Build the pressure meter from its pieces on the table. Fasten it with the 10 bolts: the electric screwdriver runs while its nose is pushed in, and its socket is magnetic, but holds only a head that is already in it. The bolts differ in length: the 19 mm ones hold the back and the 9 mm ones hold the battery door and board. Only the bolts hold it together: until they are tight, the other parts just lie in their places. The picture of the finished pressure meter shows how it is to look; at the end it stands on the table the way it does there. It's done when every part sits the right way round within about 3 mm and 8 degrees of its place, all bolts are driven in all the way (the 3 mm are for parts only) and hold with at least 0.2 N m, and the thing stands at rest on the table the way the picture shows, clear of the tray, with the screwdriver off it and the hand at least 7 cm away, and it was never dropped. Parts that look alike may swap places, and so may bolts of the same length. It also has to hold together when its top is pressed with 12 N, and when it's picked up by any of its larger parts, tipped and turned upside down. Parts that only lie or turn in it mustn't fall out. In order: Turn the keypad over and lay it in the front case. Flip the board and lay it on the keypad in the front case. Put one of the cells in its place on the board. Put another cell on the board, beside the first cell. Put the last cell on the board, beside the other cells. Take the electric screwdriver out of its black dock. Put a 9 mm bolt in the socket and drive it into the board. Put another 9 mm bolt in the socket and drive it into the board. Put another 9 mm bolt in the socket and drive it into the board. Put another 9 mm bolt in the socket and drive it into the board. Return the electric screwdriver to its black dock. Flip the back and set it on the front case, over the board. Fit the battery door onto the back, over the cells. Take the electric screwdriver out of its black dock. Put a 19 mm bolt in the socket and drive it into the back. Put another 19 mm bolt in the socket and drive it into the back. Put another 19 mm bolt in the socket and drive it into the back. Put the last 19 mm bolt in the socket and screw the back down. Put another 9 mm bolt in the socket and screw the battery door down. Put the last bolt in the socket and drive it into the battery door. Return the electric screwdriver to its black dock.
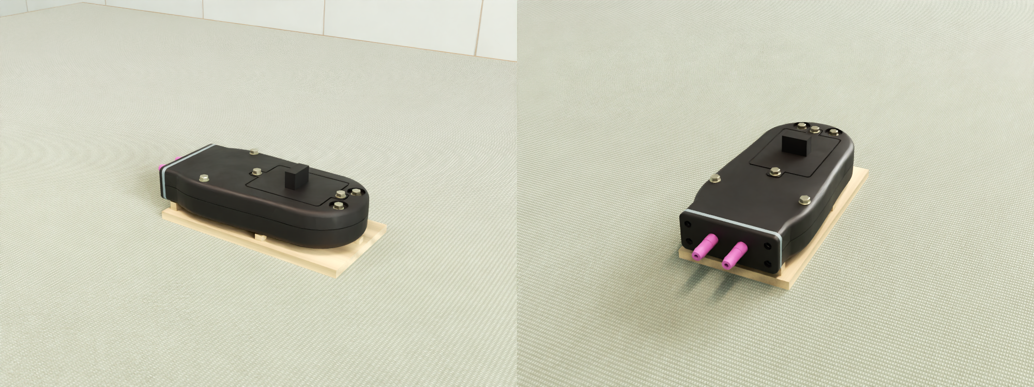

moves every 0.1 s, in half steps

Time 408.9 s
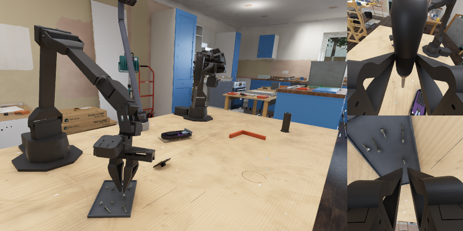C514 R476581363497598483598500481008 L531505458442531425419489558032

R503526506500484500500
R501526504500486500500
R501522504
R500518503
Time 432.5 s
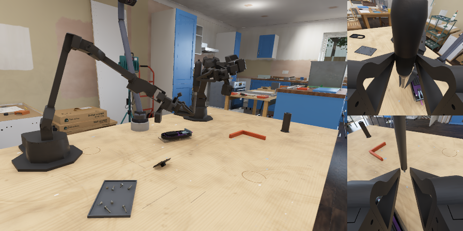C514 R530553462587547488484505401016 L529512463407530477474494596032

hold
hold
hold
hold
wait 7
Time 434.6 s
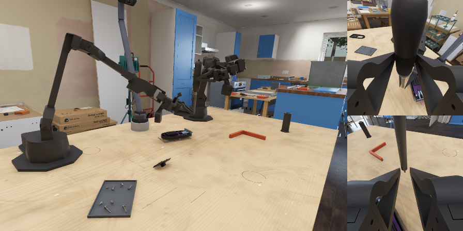C514 R530553462587547488484505401016 L529512463407530477474495596032

R481466503503500492500 L495444512489500502500
R464462505 L494430514487500501500
R449458506 L492418518
R446454503503500492484 L492408521483502499500
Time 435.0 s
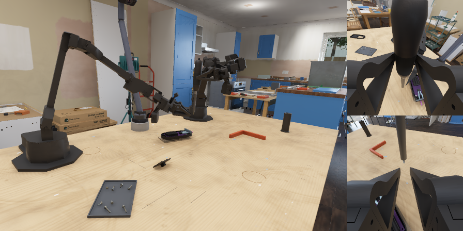C514 R527554463587547488484505401016 L530511463407530477474494596032

R459460493510506493500 L490404525480502499500
R474468480517516495500 L488398532477502499500
R484478458528530499500 L485382543473502497500
R485484438540544499500 L481362557469500495500
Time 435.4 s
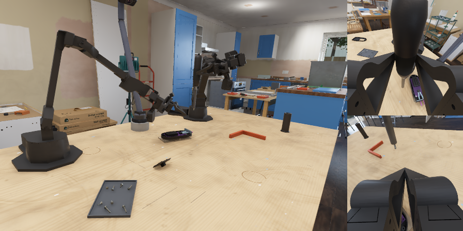C514 R521554461586549486478511403000 L529506464408529476474497596032

R482492420550558499500 L479340572463500495500
R477498408555570499500 L475328584459500493500
R469502405561576499500 L467330592462498494500
R463506407561580499500 L455342597464496492500
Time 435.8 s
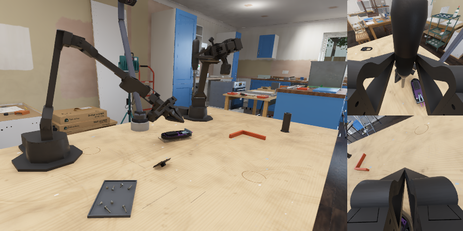C514 R518559447575559470443536426000 L527487473409529471474512596032

R457506413560582498500 L438356598469492493500
R452508419557582498500 L424368601474488491500
R447510426557584498500 L412380600478482493500
R443512433555584496500 L408394598481480493500
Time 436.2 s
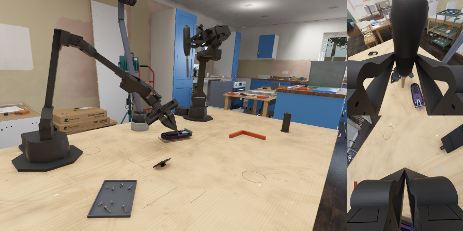C514 R511564436560569460420549465000 L518474482412531464469520593032

R441512440553586496500 L412416587486478496500
R436512447551586497500 L421442571490478498500
R434512457548588497500 L430480541497480500500
R433512464547588498500 L436516512506480500500
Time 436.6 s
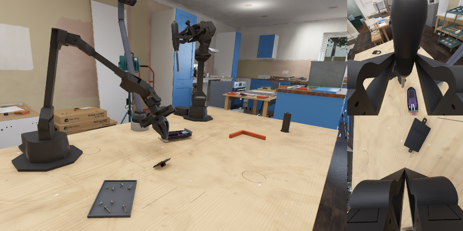C514 R500571427537582457417550525000 L504470490418533453458522588032

R432510472544588498500 L437560484514482498500
R435510481543588500500 L437592465521484497500
R443512490540588502500 L434612462522486494500
R452514500538590504500 L434626462522488494500
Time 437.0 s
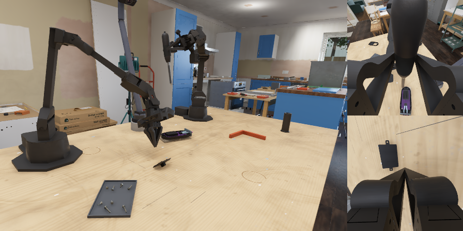C514 R490576424515592463439538570000 L495485485424541450451513586032

R467514511538590504500 L439626471516492494500
R485512522538592504500 L449622482510496496500
R503512530538590506500 L465622488
R515510535536590508500 L478622493
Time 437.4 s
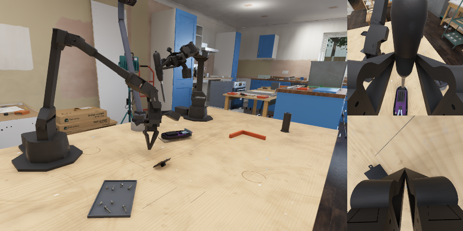C514 R486578427499597477475522594000 L488504481426547451449509586032

R526506541538590509500 L492622497500498503500
R533502543536590511500 L500620500500496503500
R538498546538588512500 L504614502501494501500
R544494546537586515500 L508602503501492501500
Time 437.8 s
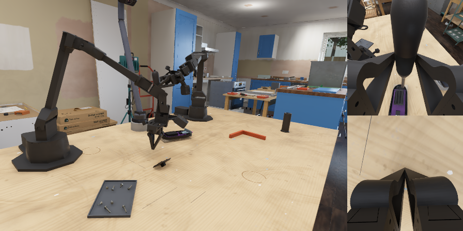C514 R490581434486599503528501596000 L488527481427548451449509585032

R550488547539584516500 L507580505501492501500
R554484546539582519500 L505558503501494501500
R558478544540580521500 L501536501
R561474542540578523500 L500518500
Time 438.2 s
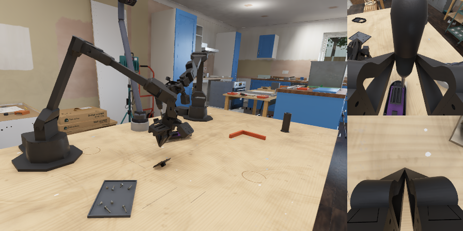C514 R496580440482595526563491577000 L489537481429549450447508584032

R564468539541576525500 L499506501
R569462535542572526500
R571456531542568526500
R572452530542562526500
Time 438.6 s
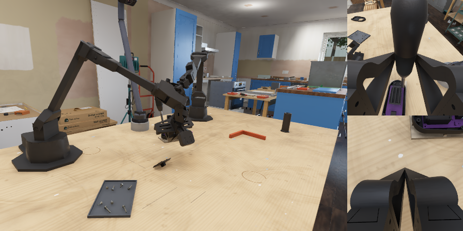C514 R506576447484582556592491539000 L489539481429549450447508584032

R566452538540554523500
R558454553534544520500
R541462579526530514500
R525466603518518508500
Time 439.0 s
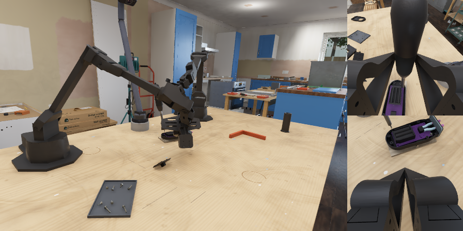C514 R513571455490569571599499515000 L489539482429549450447508584032

R507464625510510499500
R495466633506504495500
R486488622503502497500
R479506602503500500500
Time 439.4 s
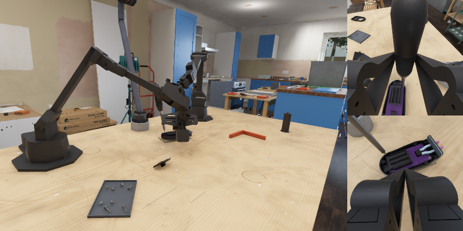C514 R512571473490567573599501513000 L489539482429549450447508584032

R483514574
R489518548
R494520527
R498516513
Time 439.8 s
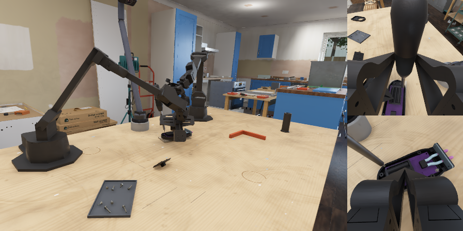C514 R510574480490567574599501513000 L489539482429549450447508584032

R500510506
R501504504
hold
hold
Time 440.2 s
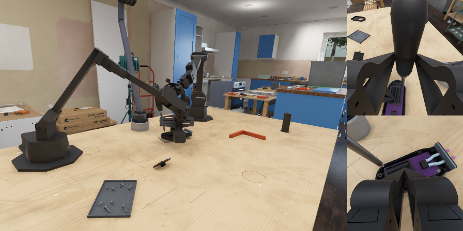C514 R510576481490567574599500513000 L489539482429549450447508584032

R500502500
hold
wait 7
L499486499
hold
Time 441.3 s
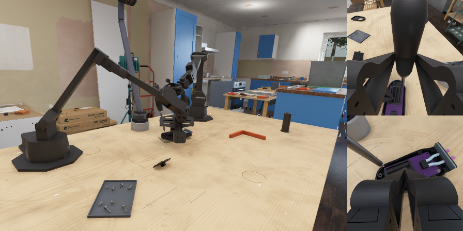C514 R510576481490566574599500513000 L489539482429549450447508584032

hold
hold
hold
hold
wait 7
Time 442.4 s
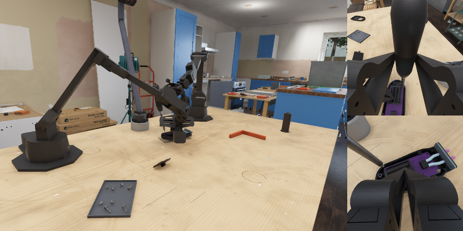C514 R510576481490566574599500513000 L489540482429549450447508584032

hold
hold
hold
hold
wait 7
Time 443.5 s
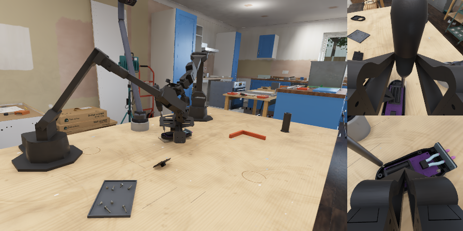C514 R510576481490566574599500513000 L489540482429549450447508584032

hold
hold
hold
hold
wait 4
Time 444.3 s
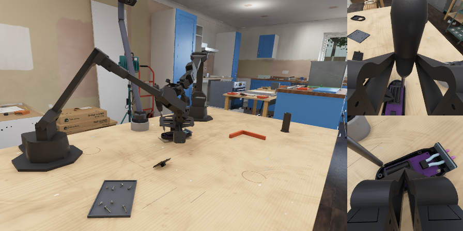C514 R510576481490566574599500513000 L489540482429550450447508584032

hold
hold
hold
hold
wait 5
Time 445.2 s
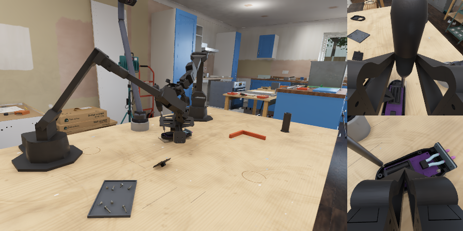C514 R510576481490566574599500513000 L489540482429550450447508584032

hold
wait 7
L500486497
L503492497
L503496497497498503500
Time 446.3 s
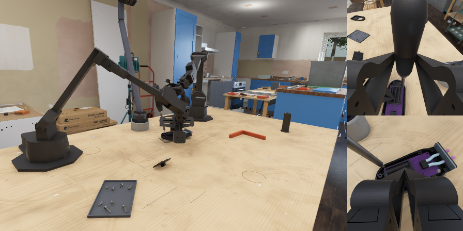C514 R510576481490566574599500513000 L489540482429549450447508584032

L506500497
L506502497
L504500496
L503498497
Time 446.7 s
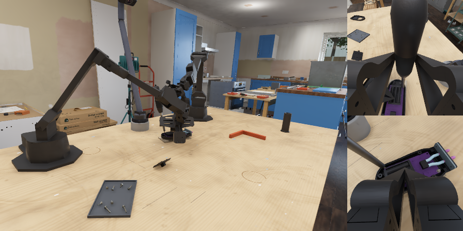C514 R510576481490566574599500513000 L489541482429549450447508584032

L502498496
L503496497
L503496497
L501496499
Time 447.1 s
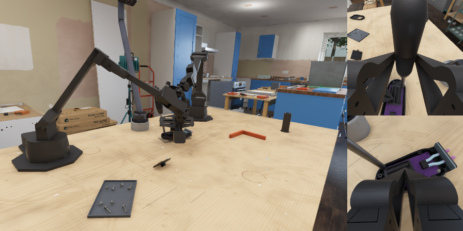C514 R510576481490566574599500513000 L489543482429549450447508584032

L499494499
L497494500
L494492500499500501500
L493492501
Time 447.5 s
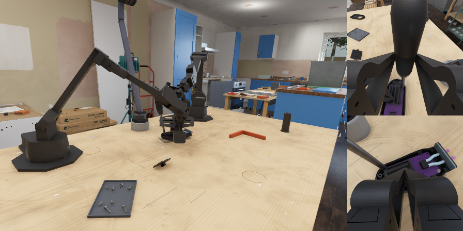C514 R510576481490566574599500513000 L489543481429549450446508584032

L493490501
L494488500498500504500
L500484500500500508500
L508484500498500513500
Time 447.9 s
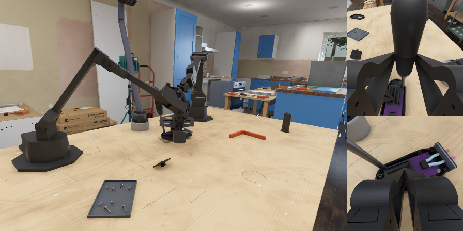C514 R510576481490566574599500513000 L489544481429549450446508584032

L517484501499500517500
L523484501497500521500
L525484501499498523500
L528486502499498523500
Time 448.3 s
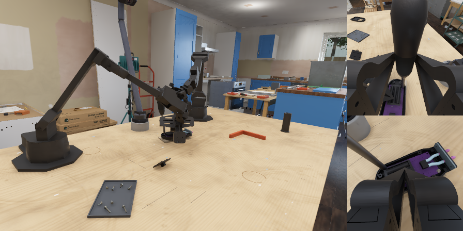C514 R510576481490566574599500513000 L492543482425543450446504584032

L528486502499498523500
L525486501497498521500
L521488500498498518500
L516490499499498514500
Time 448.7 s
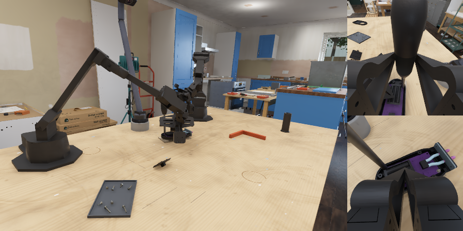C514 R510576481490566574599500513000 L496543482421536450446500584032

hold
hold
hold
hold
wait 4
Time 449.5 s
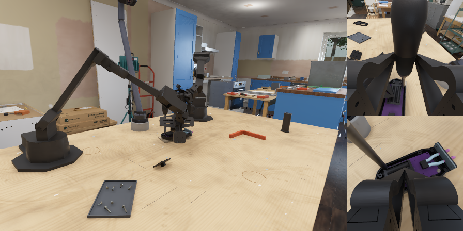C514 R510576481490566575599500513000 L497543482421533449446498584032

hold
L501494501
R499504499497500500500 L503506503500500500500
R497508497 L503516506501502499500
R497510497 L503524506504502496500
R496514496496498501500 L504528507
